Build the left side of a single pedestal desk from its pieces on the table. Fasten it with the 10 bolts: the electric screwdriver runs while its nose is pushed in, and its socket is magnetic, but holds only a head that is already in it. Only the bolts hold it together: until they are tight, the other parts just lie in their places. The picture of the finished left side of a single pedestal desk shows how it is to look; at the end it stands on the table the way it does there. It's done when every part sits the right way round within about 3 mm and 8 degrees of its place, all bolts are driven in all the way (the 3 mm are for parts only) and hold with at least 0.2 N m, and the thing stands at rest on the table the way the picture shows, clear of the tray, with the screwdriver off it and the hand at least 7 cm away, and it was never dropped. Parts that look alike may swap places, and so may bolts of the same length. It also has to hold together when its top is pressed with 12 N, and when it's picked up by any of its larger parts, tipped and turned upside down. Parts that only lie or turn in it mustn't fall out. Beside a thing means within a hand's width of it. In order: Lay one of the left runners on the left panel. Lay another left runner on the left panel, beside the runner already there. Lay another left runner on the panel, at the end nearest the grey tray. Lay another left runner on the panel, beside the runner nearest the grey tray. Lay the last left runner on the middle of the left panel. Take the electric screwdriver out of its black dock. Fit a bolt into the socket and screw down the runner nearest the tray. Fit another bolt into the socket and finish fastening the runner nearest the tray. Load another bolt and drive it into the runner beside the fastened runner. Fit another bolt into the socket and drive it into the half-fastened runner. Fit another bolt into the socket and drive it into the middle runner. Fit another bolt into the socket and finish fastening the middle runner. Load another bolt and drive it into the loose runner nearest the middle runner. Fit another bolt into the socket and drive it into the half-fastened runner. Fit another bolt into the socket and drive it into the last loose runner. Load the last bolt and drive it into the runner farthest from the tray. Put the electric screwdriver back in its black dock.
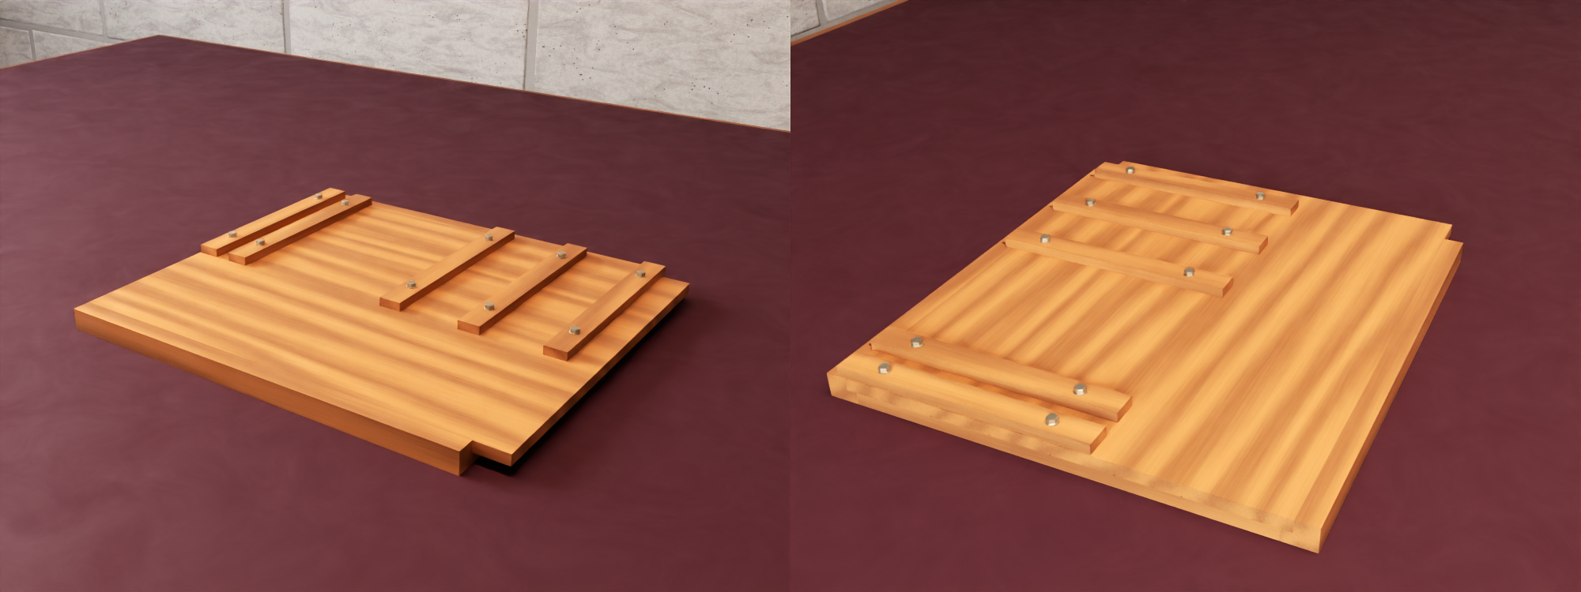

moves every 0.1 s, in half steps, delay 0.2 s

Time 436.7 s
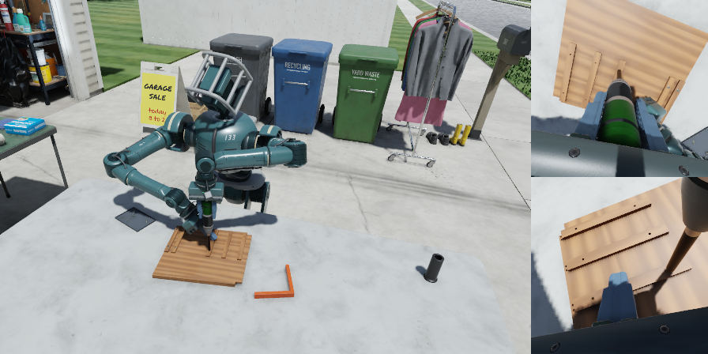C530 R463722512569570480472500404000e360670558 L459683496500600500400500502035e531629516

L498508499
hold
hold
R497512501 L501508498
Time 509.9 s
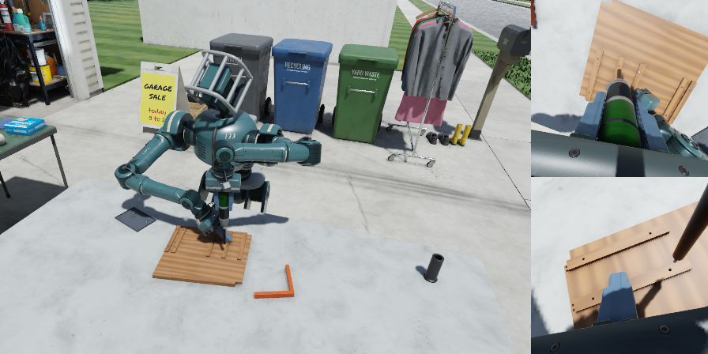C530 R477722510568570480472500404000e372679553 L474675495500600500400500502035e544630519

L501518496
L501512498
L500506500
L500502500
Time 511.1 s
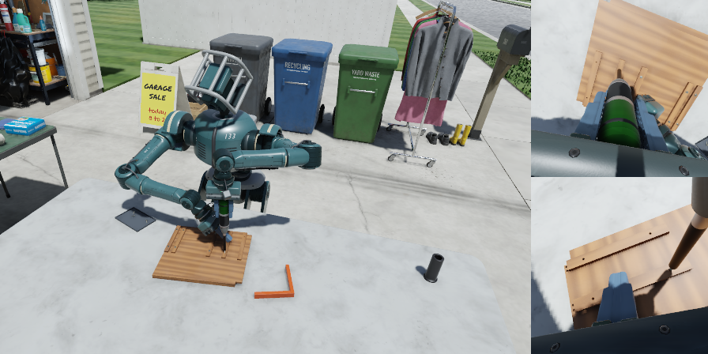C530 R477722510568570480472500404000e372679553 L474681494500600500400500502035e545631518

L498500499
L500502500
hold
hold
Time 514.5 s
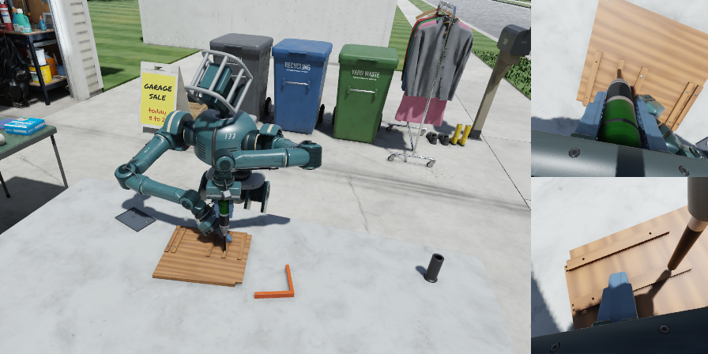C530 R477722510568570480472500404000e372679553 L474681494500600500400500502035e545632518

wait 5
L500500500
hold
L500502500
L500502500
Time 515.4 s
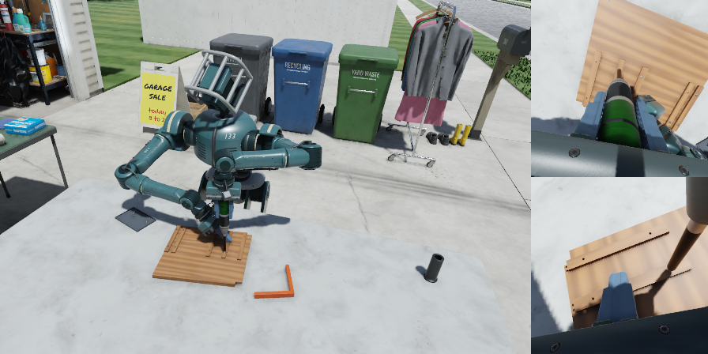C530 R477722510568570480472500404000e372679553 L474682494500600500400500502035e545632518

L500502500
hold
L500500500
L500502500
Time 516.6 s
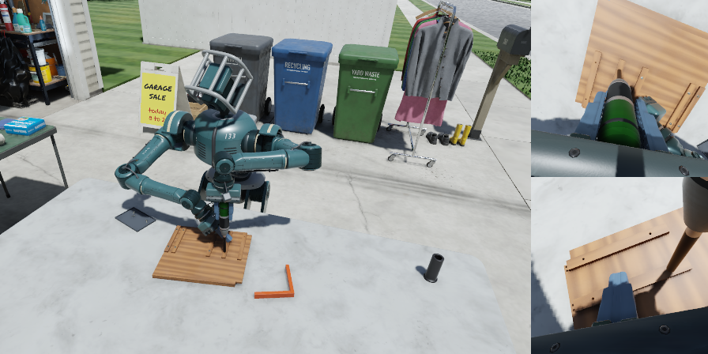C530 R477722510568570480472500404000e372679553 L474683494500600500400500502035e545633518

hold
hold
hold
L500508500
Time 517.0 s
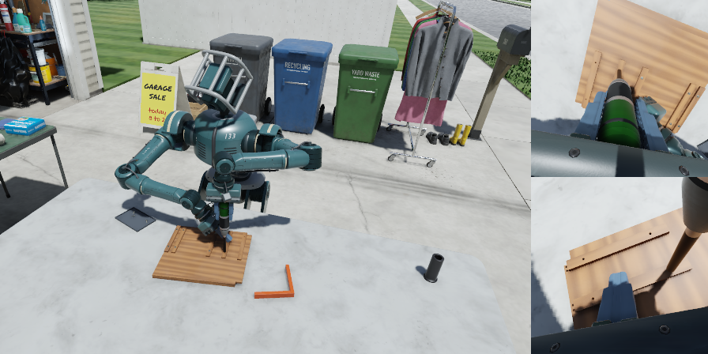C530 R477722510568570480472500404000e372679553 L474683494500600500400500502035e545633518

hold
hold
L502508501
hold
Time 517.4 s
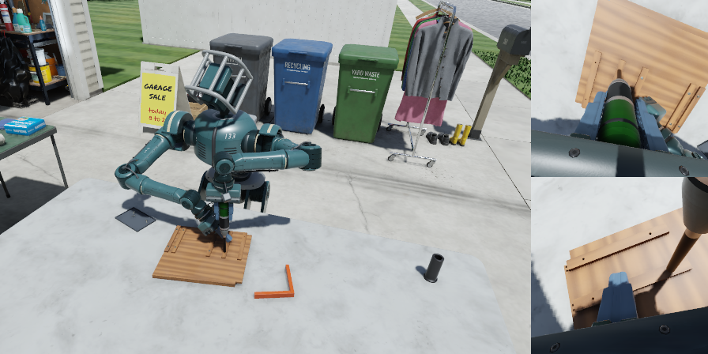C530 R477722510568570480472500404000e372679553 L474683494500600500400500502035e545633518

hold
L500508500
hold
L503508499
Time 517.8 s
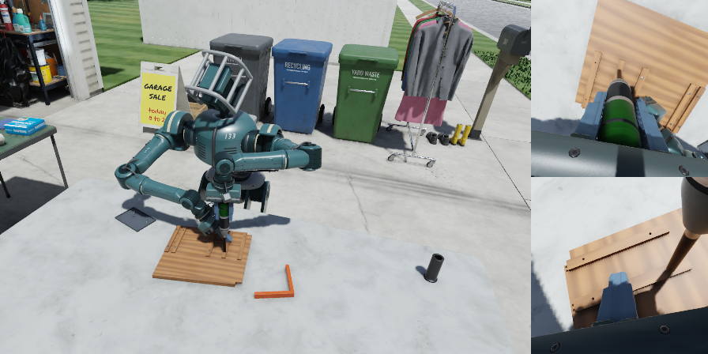C530 R477722510568570480472500404000e372679553 L474684494500600500400500502035e545633518

L503508499
hold
L500508500
hold
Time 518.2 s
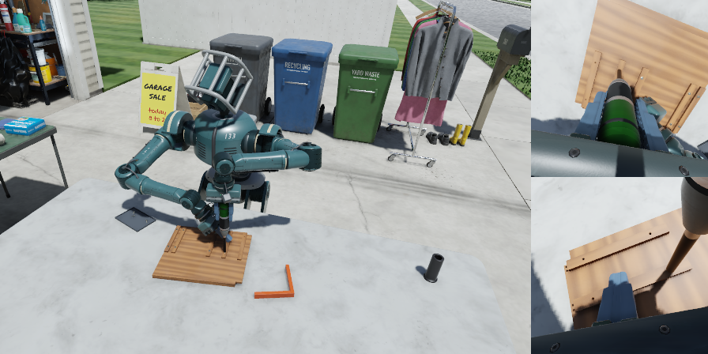C530 R477722510568570480472500404000e372679553 L474684494500600500400500502035e545633518

L502510501
hold
hold
hold
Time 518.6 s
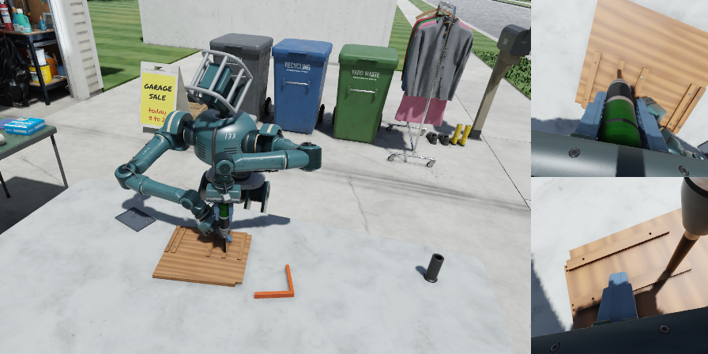C530 R477722510568570480472500404000e372679553 L474684494500600500400500502035e545633518

hold
hold
hold
hold
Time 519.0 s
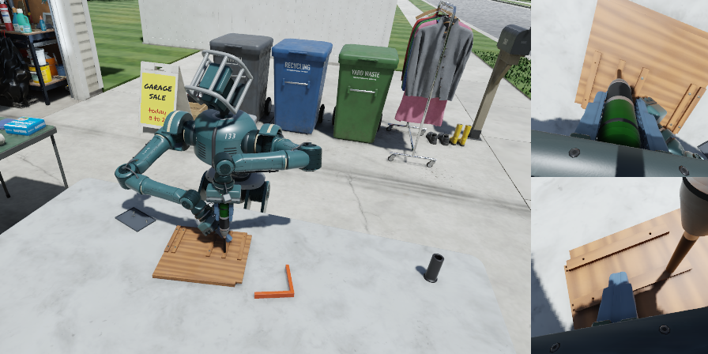C530 R477722510568570480472500404000e372679553 L474684494500600500400500502035e545633518

hold
L502508501
hold
hold
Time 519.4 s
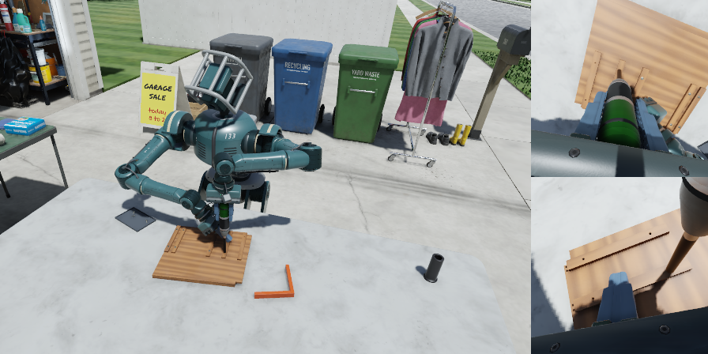C530 R477722510568570480472500404000e372679553 L474684494500600500400500502035e545633518

hold
hold
hold
hold
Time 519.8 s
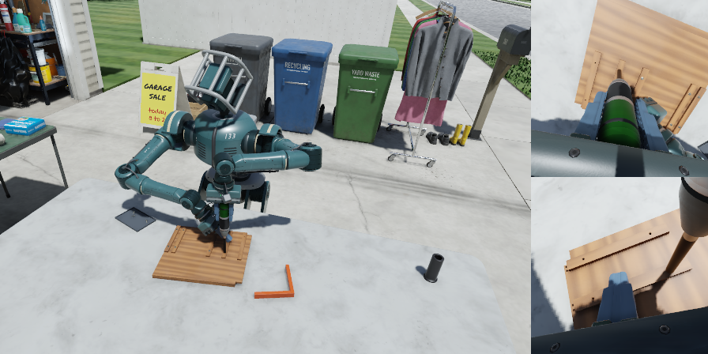C530 R477722510568570480472500404000e372679553 L474684494500600500400500502035e545633518

L500508500
hold
hold
hold
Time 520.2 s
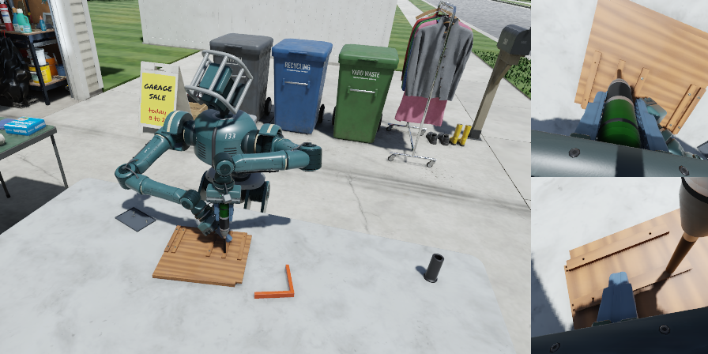C530 R477722510568570480472500404000e372679553 L474684494500600500400500502035e545633518

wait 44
L502506501
L502504501
L502500501
L500494500
L501486498
L498476499
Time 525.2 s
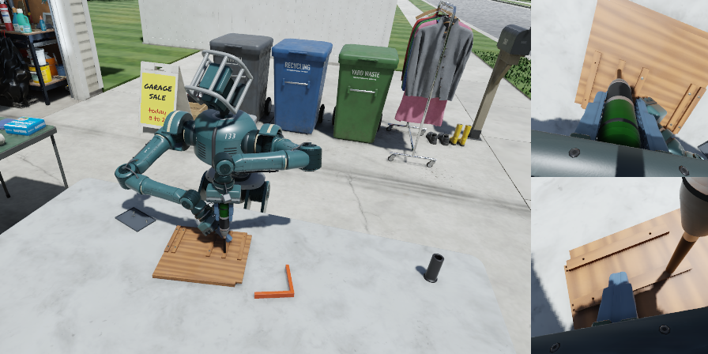C530 R477722510568570480472500404000e372679553 L474684494500600500400500502035e545633518

L500464500
R497506501 L500462500e498478506
R497498501 L501462498
R497486501 L499468497
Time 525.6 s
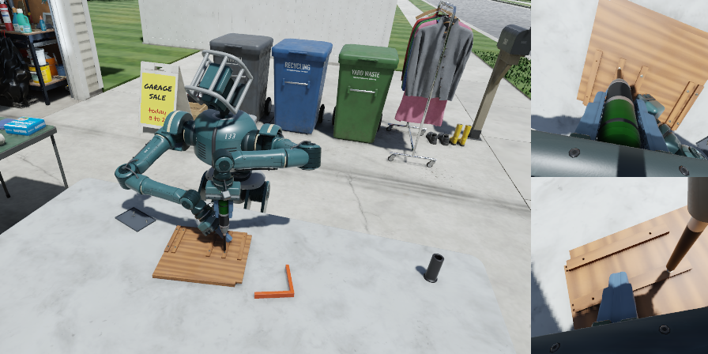C530 R477722510568570480472500404000e372679553 L474679494500600501400500502035e544630519

R493474502499498502500 L498476499499502502500
R485466506497498503500 L497482503
R466468512495494509500 L492490512501510509500
R447474520495490513514 L484496522503520516500
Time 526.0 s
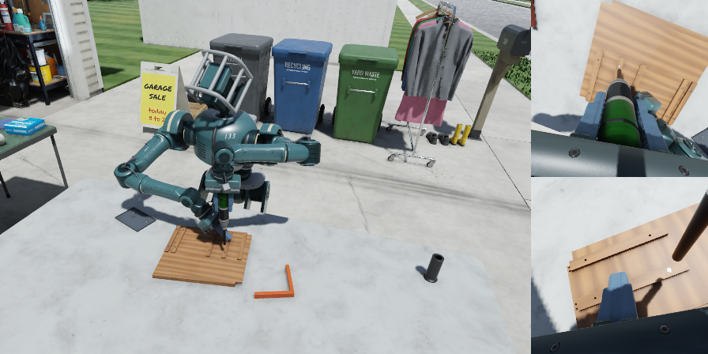C530 R476718511567571481473500404000e370676553 L474673494500600501400499503035e544628519

R426484525495486520511 L476498534504532527500
R411494533494484523500 L465494545503542535500
R399498535493482525500 L458492553500550542500
R395498536493480525500 L455490557497552546500e535532508
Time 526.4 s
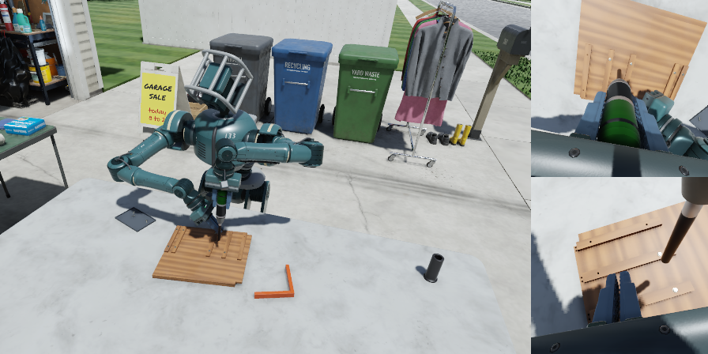C530 R463713515561578483481493402011e361669558 L469672499485599504403485521035e549632520

R391500535495478526500 L456490555493550544500
R389504534495478526500 L462492550492544542500
R393504535495478526500 L470494538495534534500
R397500536497478527500e456470555 L480494527496522524500
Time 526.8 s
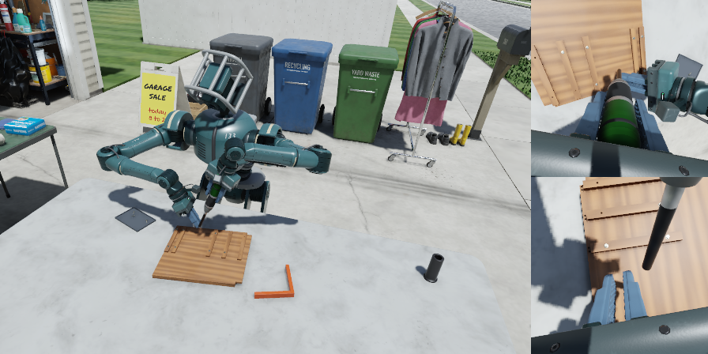C530 R440713522548587486497486401011e348664569 L460671511457590511427458554035e555640521

R393500540499476527500 L488494517497514516500
R392500539500476525500 L495496509
R391502541500476525500
R391502541500476525500
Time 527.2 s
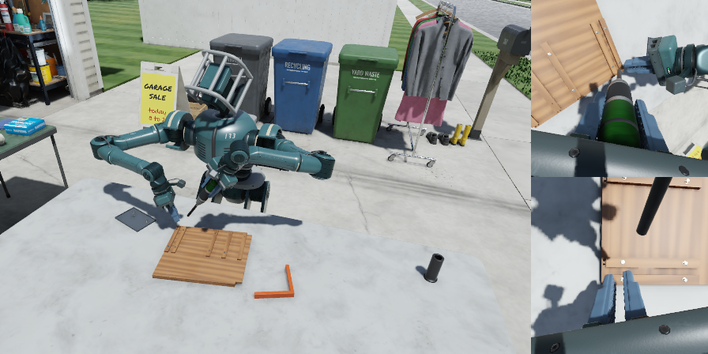C530 R418713530533594491516485403011e339659582 L456670516446582516443450565035e557643522

R392498539502476526500
R392496537504476525500e478482564
R395498534505478523500
R398502533503478522500
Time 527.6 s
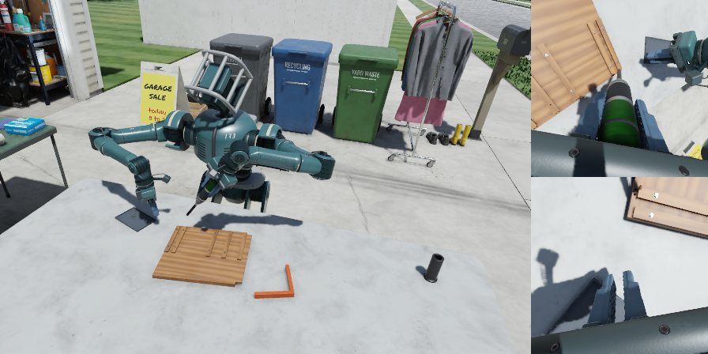C530 R395712539517598495535489407011e333656596 L456670516446582516443450565035e557643522

R409516530504482518500
R421526526504486514500
R440534522503490510500
R459536515
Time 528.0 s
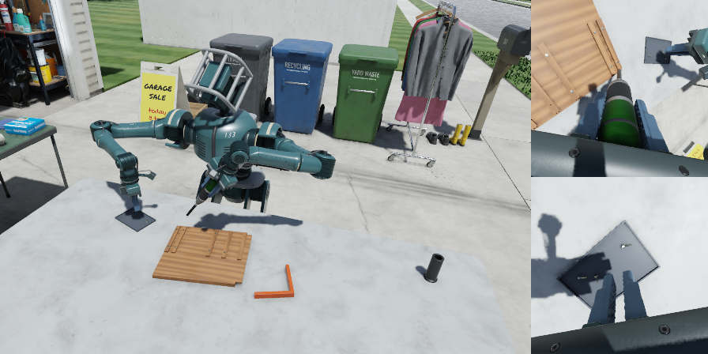C530 R375714545504600499549498413011e330656609 L456670516446582516443450565035e558642522

R473530510
R485522506
R495512502499500502500
hold
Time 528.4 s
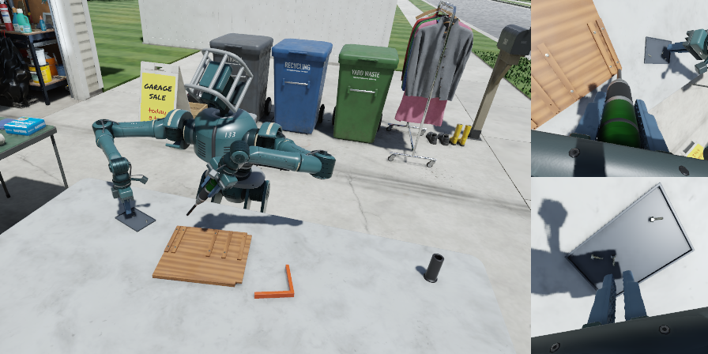C530 R366721548501600500552500415011e330657613 L456670516446582516443450565035e558642522

R500500500
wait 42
R501502503
R503504503500502500500
R505508504
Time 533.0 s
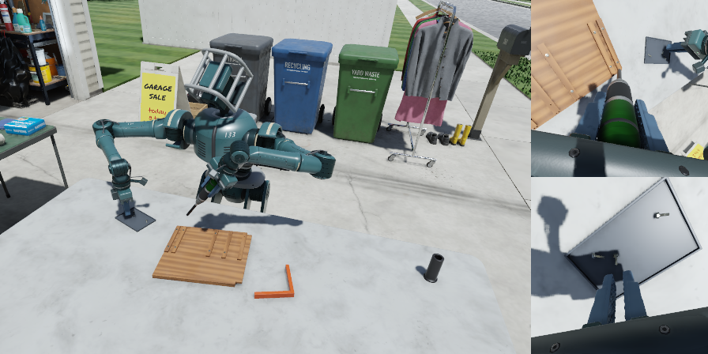C530 R366722548500600500552500415011e330657613 L456670516446582516443450565035e558642522

R506510502
R506510502
R505508504
R505508504
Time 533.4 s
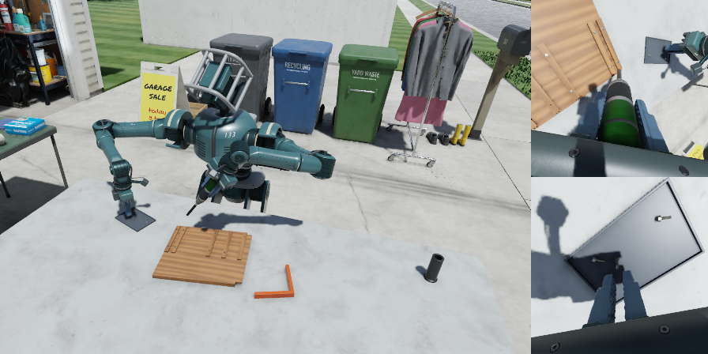C530 R367723549500600500552500414011e330658613 L456670516446582516443450565035e558642522

R503510503
R503510503
R501508503
R500508500
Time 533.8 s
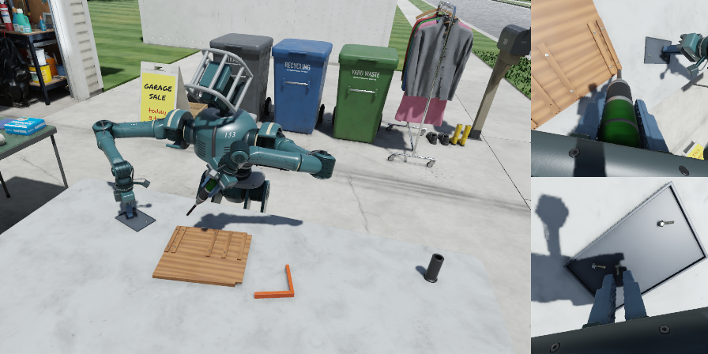C530 R368725550500600500551500414011e330658613 L456670516446582516443450565035e558642522

R500506500
R500504500
R500504500
R498504499
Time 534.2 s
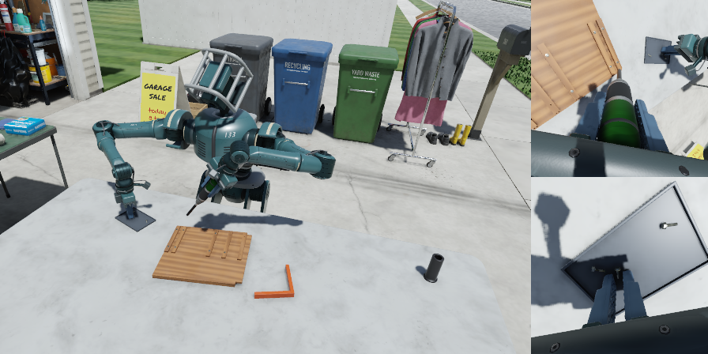C530 R368727550500600500552500414011e330659613 L456670516446582516443450565035e558642522

R500504500
R500504500
hold
R500500500
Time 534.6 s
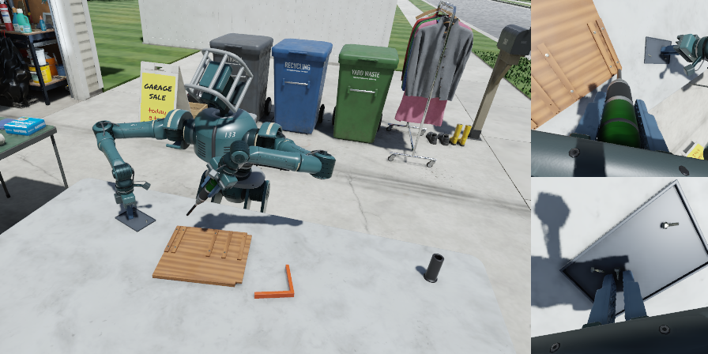C530 R368728550500600500552500414011e330659613 L456670516446582516443450565035e557642522

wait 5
R500500500500500500489
hold
hold
hold
hold
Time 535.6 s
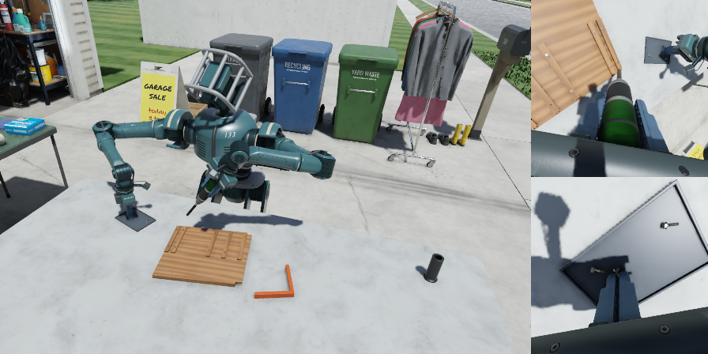C530 R368728550500600500552500414002e330659613 L456670516446582516443450565035e558642522

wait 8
R499498502
R499492502
R502484501501502498500
R510478497499504496500
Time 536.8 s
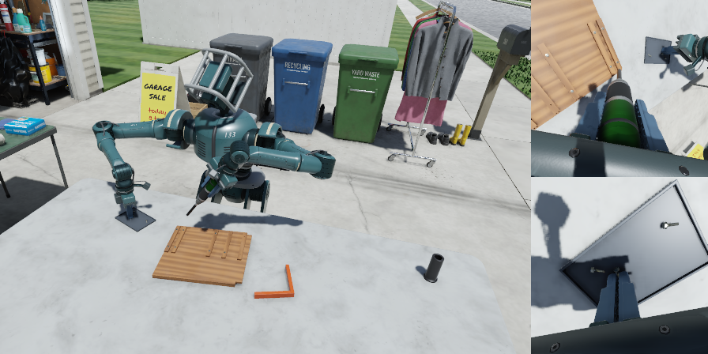C530 R368727550500600500552500414002e330659613 L456670516446582516443450565035e558642522

R520474492498506493500
R532472486498512489500
R553472480498522480500 L500498500499500502500
R574474468498530470500
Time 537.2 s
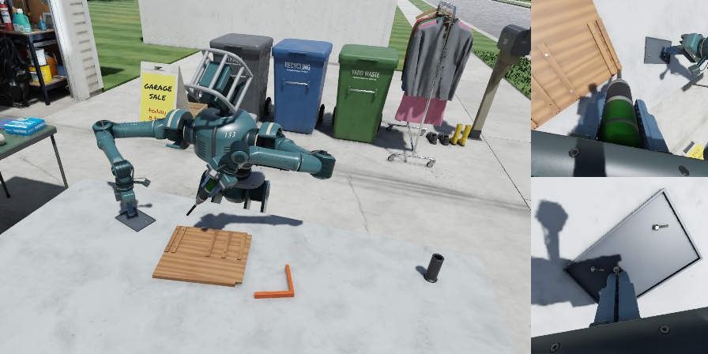C530 R371722549504600499548497412002e330658612 L456670516446582516443450565035e558642522

R591476462498536461500
R602478455498542457500
R607480454500542456500
R602480457505540455500e509510463
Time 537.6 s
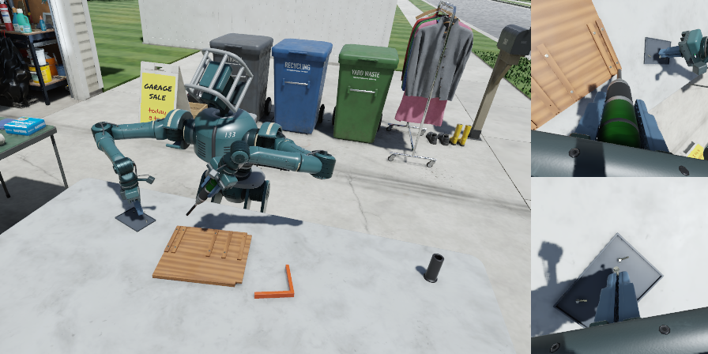C530 R387717542526596495525488404002e331659605 L456670516445582516443450565035e558642522

R596478459507536456500
R591480462508534458500 L502498501
R588482467509532461500
R586482470508526465500
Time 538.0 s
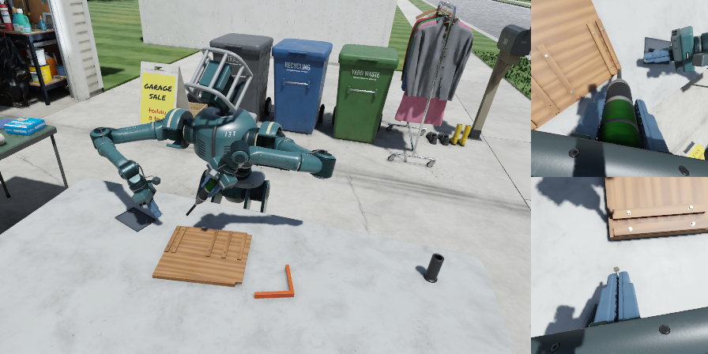C530 R409713533552584487493489401002e333662596 L456670516445582516443450565035e558642522

R574486475505520472500e515514463
R560490480505512480500
R539494486503506491500
R522496493
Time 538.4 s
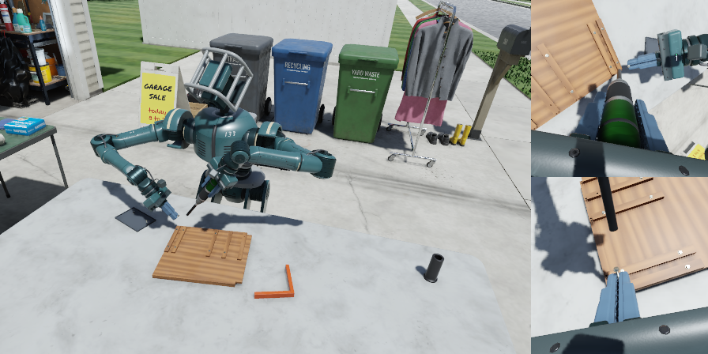C530 R426710527567571481474499404002e336666589 L456670516445582516443450565035e558643522

R511500498
R504500499498500499500
hold
L500498500
